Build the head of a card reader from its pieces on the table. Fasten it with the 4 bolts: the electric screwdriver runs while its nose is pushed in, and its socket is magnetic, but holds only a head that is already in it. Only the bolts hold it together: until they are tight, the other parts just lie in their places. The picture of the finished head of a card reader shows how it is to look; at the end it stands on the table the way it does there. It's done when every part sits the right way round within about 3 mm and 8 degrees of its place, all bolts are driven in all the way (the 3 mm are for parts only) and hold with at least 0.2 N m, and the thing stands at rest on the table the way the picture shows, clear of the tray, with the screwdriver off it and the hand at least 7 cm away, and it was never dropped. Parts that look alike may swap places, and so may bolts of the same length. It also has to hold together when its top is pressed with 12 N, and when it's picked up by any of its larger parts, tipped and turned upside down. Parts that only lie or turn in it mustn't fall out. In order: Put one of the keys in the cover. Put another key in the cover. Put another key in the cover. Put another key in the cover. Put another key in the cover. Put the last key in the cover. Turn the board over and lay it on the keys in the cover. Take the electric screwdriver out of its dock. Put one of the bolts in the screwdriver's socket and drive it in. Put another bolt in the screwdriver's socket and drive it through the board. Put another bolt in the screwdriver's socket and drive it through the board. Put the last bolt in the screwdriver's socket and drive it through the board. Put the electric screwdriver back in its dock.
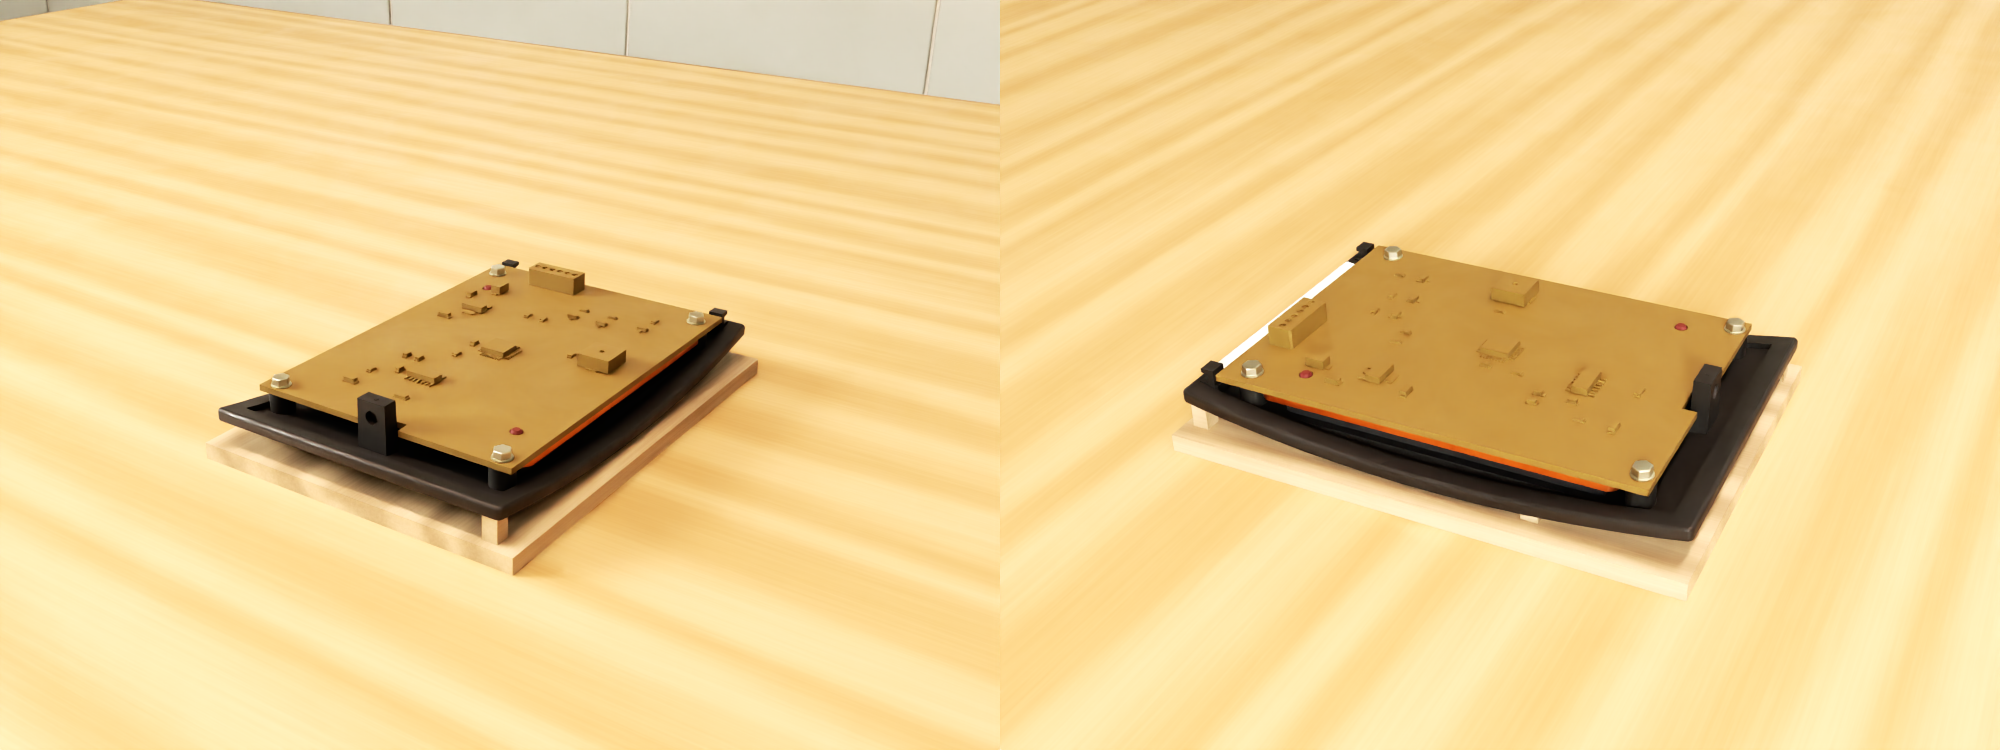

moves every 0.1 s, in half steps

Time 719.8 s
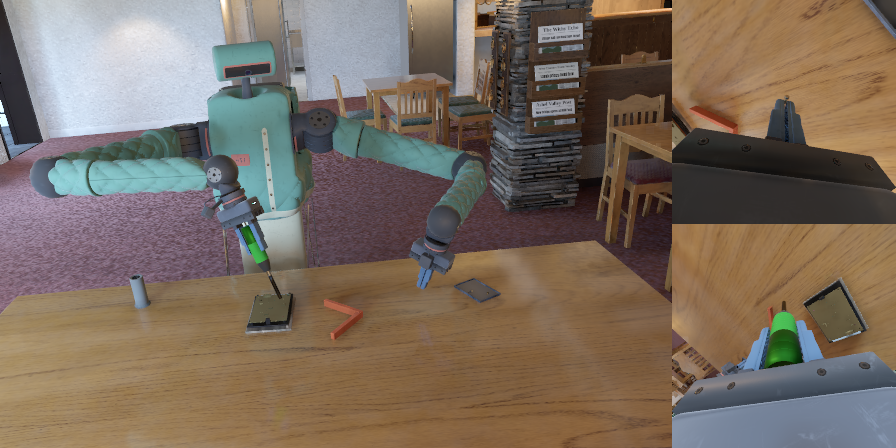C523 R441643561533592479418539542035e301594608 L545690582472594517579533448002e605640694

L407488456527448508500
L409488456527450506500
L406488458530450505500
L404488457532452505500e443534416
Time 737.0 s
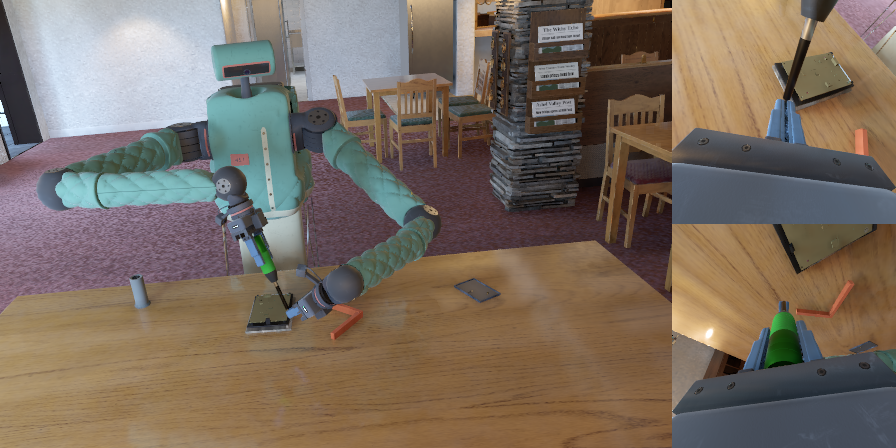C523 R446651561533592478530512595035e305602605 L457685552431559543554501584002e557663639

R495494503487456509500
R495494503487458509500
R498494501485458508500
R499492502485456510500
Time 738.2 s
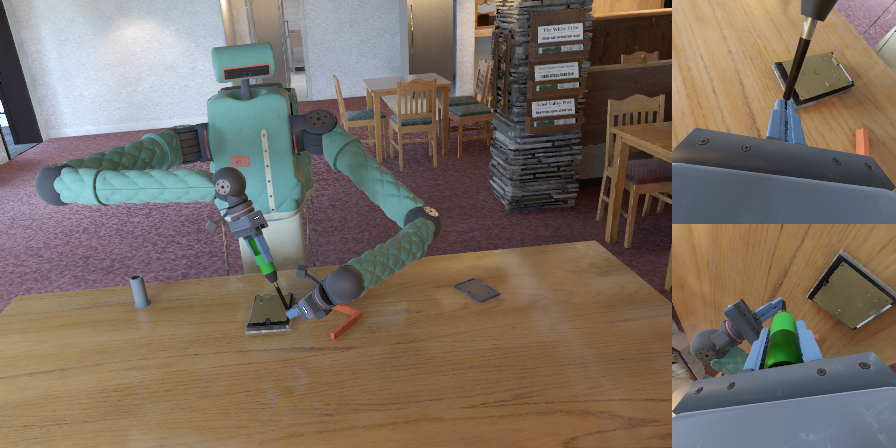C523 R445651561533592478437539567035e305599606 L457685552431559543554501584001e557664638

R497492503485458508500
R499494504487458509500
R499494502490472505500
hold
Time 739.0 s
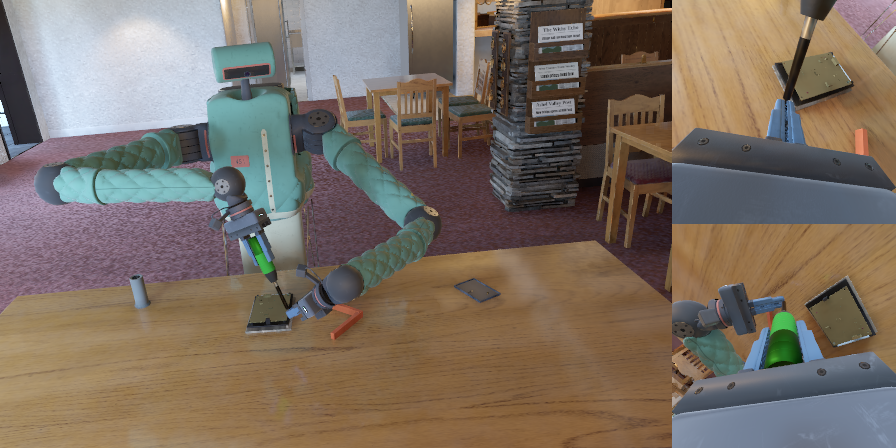C523 R445651561533592479419539543035e305598606 L457685552431559543554501584001e557664638

hold
hold
hold
hold
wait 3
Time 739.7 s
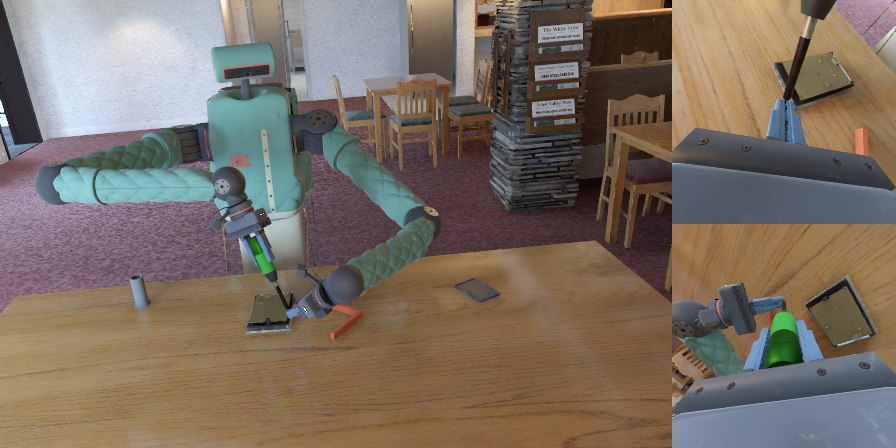C523 R445651561533592479419539543035e305598606 L457685552431559543554501584001e557664638

hold
hold
hold
hold
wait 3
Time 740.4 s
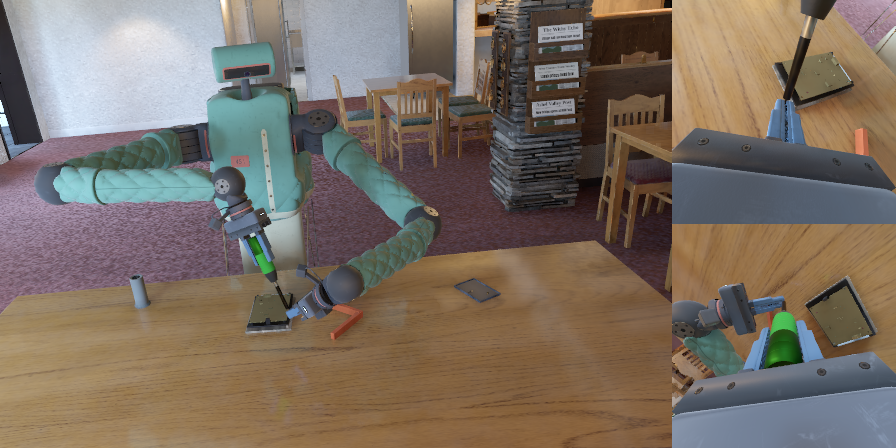C523 R445651561533592479419539543035e305598606 L457685552431559543554501584001e557664638

hold
hold
hold
hold
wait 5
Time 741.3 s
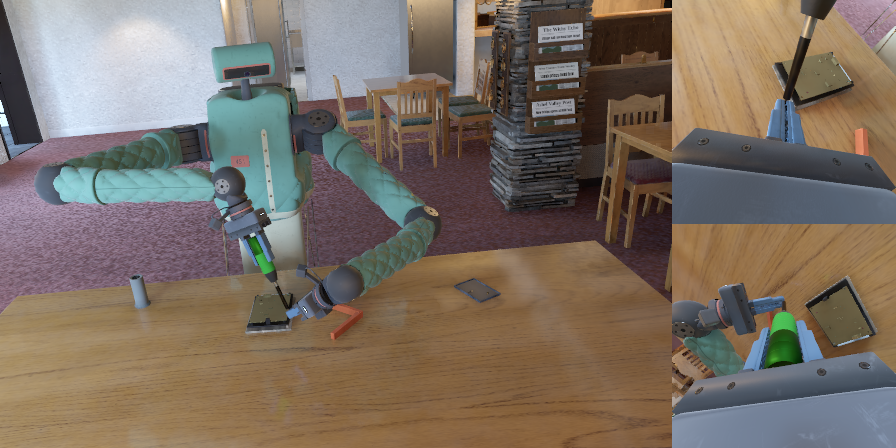C523 R445651561533592479419539543035e305598606 L457685552431559543554501584001e557664638

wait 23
R499494504501498498500
hold
hold
hold
hold
hold
hold
hold
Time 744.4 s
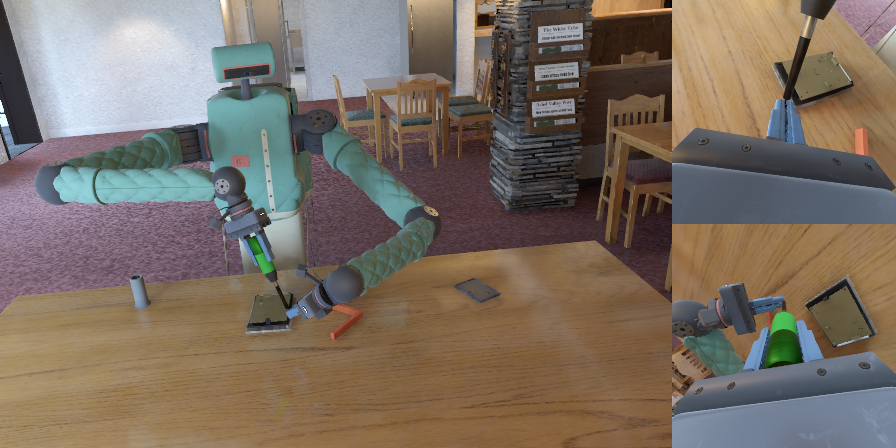C523 R445651561533592479418539542035e305598606 L457685552431559543554501584001e557664638

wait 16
L498498501500500500514
L498498501500500500512
hold
hold
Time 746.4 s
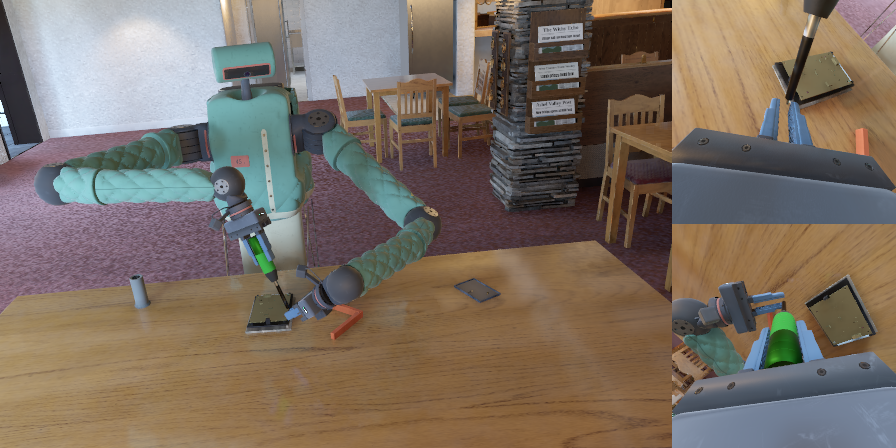C523 R445651561534592479419540542035e305598606 L457685552431559543554501584013e557664638

L499496502
R497492503 L504492499
R493486504499500502500 L504488501498500499500
R487480509501500504500 L501482511
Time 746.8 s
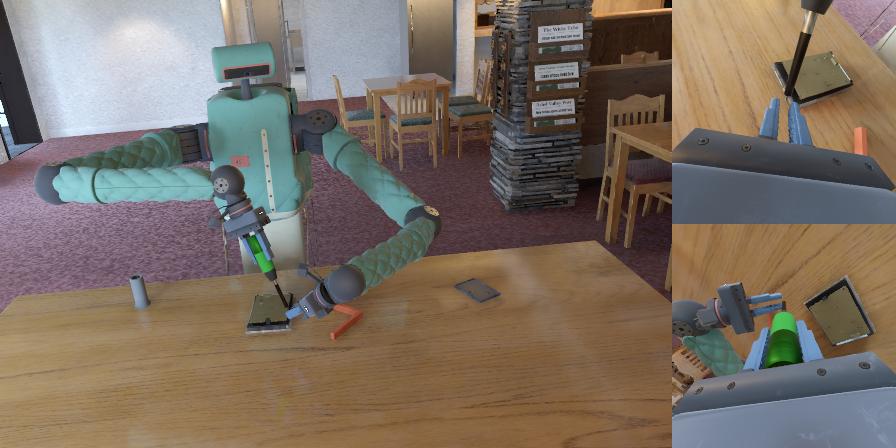C523 R444650561533592479418539542035e304598606 L458684552432559543554501584013e557664638

R477478514506500508500 L492482527499502498496
R465482521510500515500 L476486551497506495500
R453490524514500523500 L462492572495508494496
R451502523517500528500 L455502583497510495500
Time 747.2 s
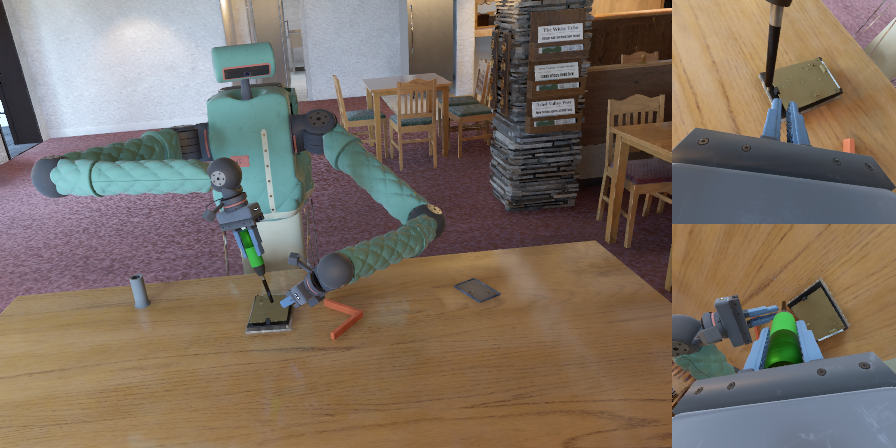C523 R436647565520597487414524545035e304593607 L453682564435562544557501582009e561664641

R452514521519500528500 L451510588497510495500
R457530519517500526500 L449516587497510495500
R464538514512500522500 L453524582497510495500
R478540510508500515500 L456532577497510497503e494520507
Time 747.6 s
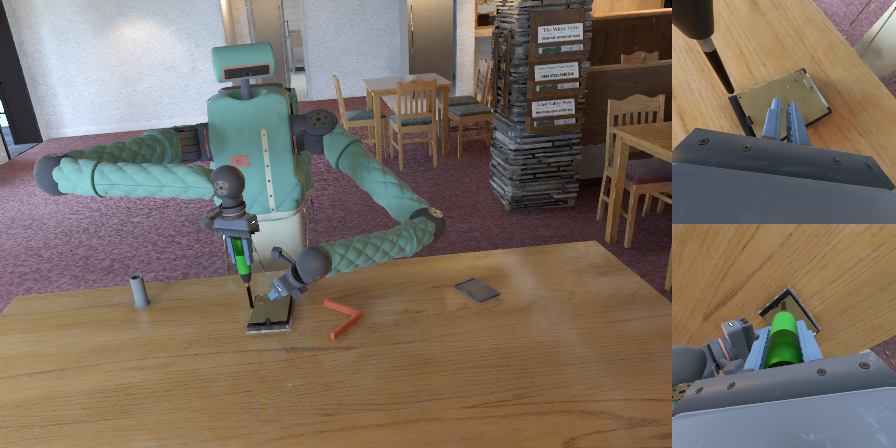C523 R429653568504600498412505546035e306592606 L443686580441565547563501578009e562668645

R490532505506500508500e517516491 L465532563497508497503
R495520503 L476526545499506498497
R497508503 L486516525
R499502504 L494506513500500500497
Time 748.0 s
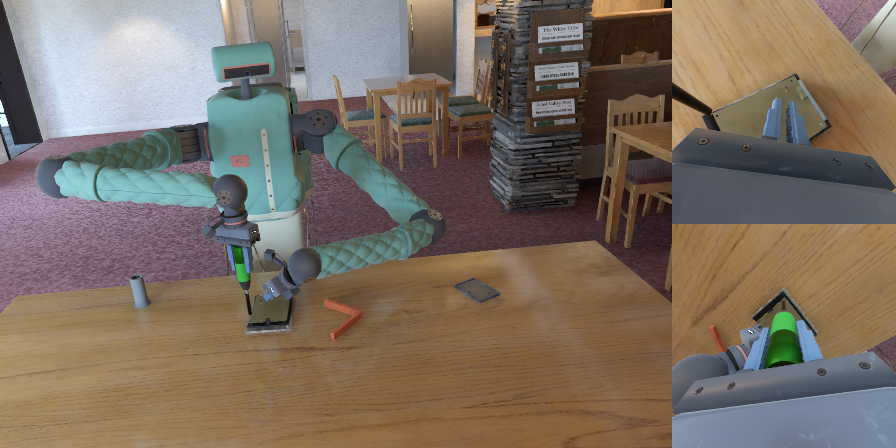C523 R428659569500600500411500546035e307593605 L438692589444567549566501575008e562670647

hold
hold
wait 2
L498498501500500500503
L498498501500500500503
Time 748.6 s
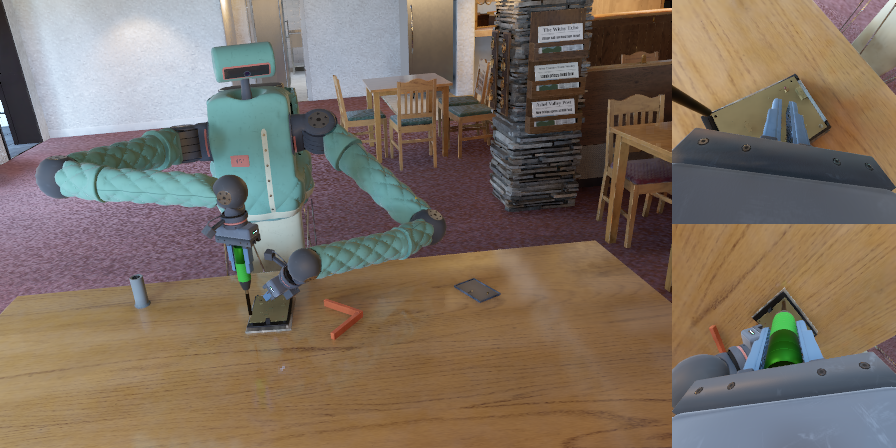C523 R428659569500600500411500546035e307594605 L438693590443567548566501575011e562671647

L499498502498500499497
hold
hold
hold
R498496501
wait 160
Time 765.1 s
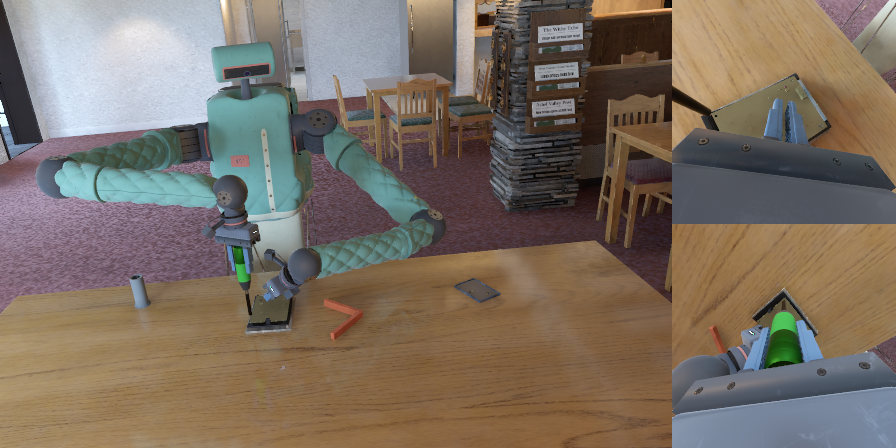C523 R428660569500600500411500546035e307594605 L438693590443567548566502575006e562671647

R499500504
R499506504
R497510503
R497510503
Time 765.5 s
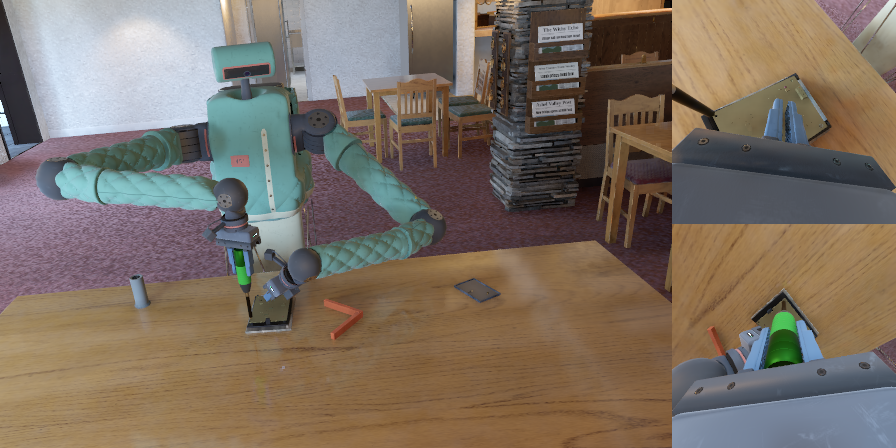C523 R428662569500600500411500546035e307595605 L438693590443567548566502575006e562671647

R497508503
R498502501
R498498499
hold
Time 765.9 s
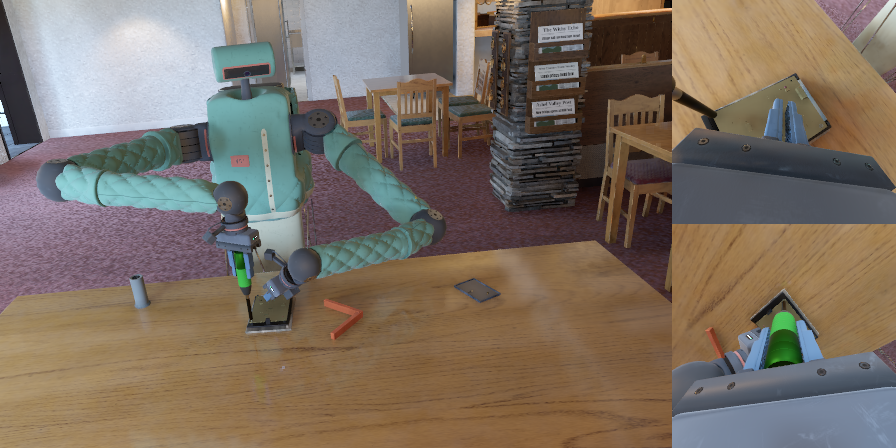C523 R428663569500600501411500546035e307596605 L438693590443567548566502575006e562671647

R501496502
R501496504
R500496506
R498494506498500499500
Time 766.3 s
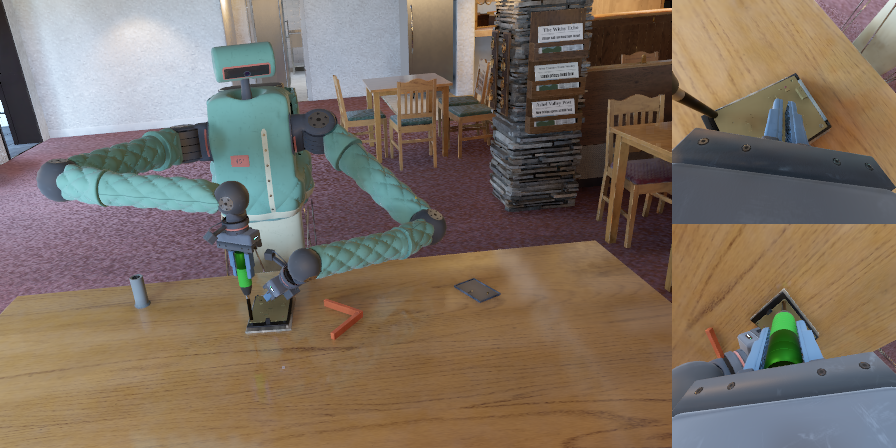C523 R428664569500600500412500547035e308596605 L438693590443567548566501575006e562671647

R496494505
hold
R496496501
R496496499
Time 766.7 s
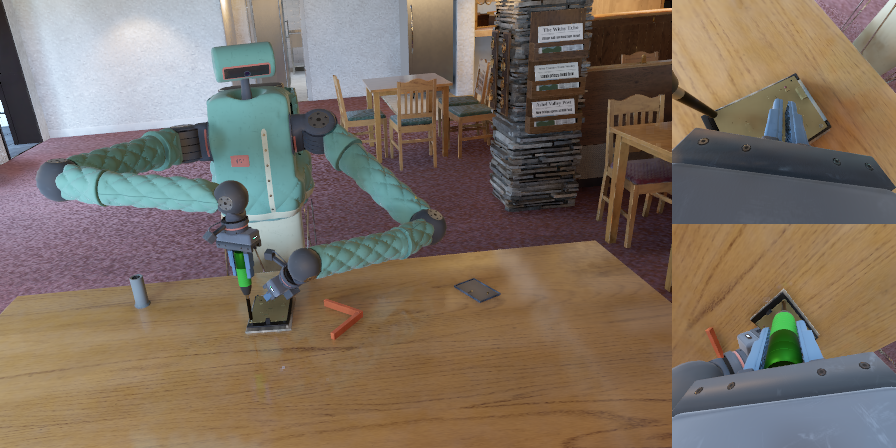C523 R428663569500600499411501546035e307596605 L438693590443567548566502575006e562671647

R499494498
hold
R499496502
hold
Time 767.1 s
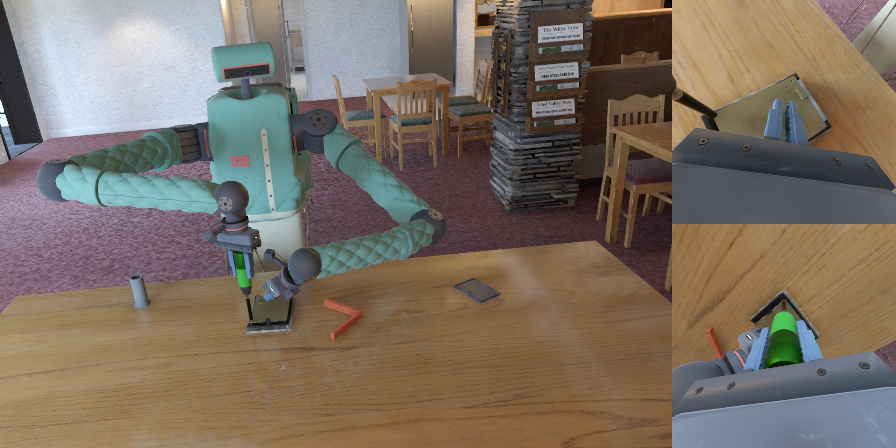C523 R428664569500600500411500547035e307596605 L438693590443567548566502575006e562671647

R499496504
hold
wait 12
R499498502 L499500504
R499500502 L500506506
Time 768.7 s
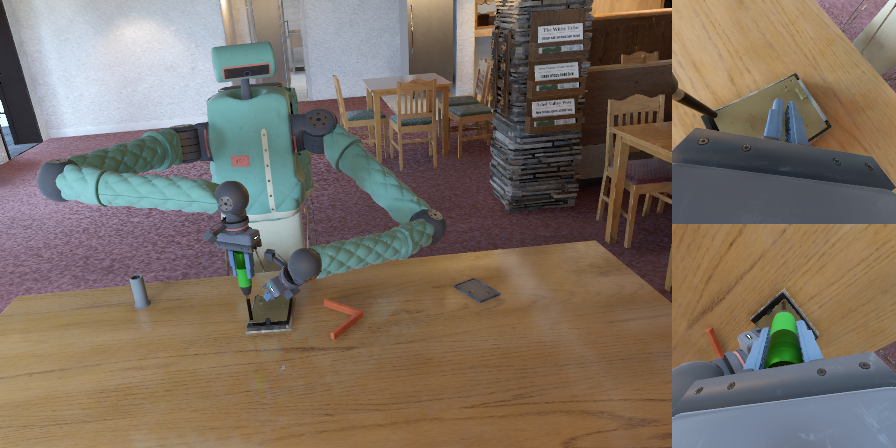C523 R428664569500600500411500547035e307596605 L438693590443567548566502575006e563671647

R498502501 L500512506
R498502501 L500512506
R498506501 L501510504
R498508501 L501508502
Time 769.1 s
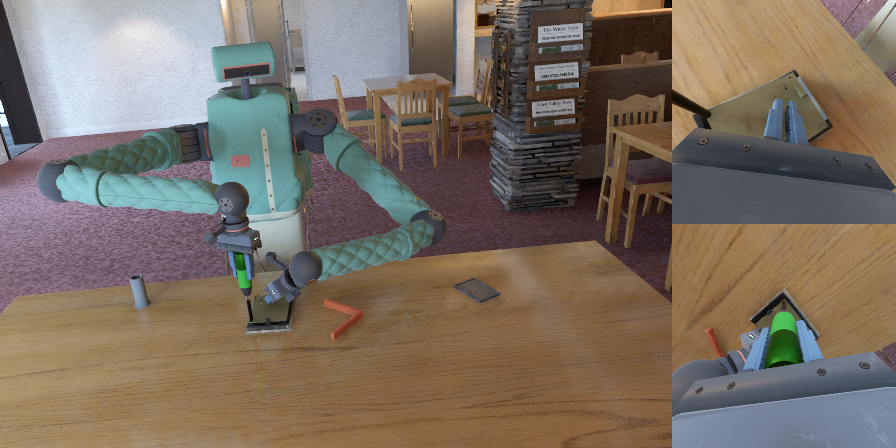C523 R428664569500600500411500546035e307596605 L438696591443567548566502575006e563672649

R498508501 L499506502
L498504501
R498506501 L498502501
R498506501 L499502502
